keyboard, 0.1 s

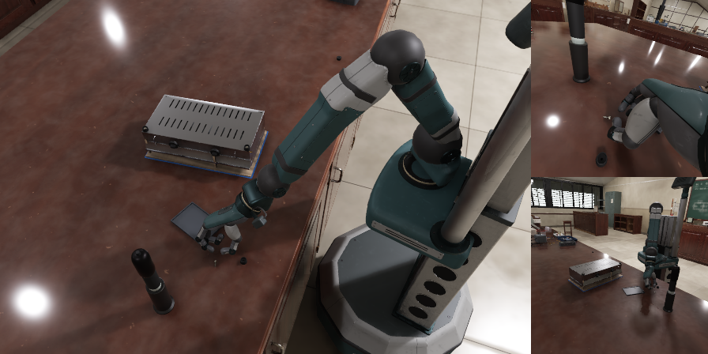R -124 925 516, -11 88 -47, -97 0 23, 6, tips 17 32 106, 18 62 108, 7 44 74. Base. Camera 944, -1 78 63, 100 1 0

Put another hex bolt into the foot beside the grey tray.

> a1 w1
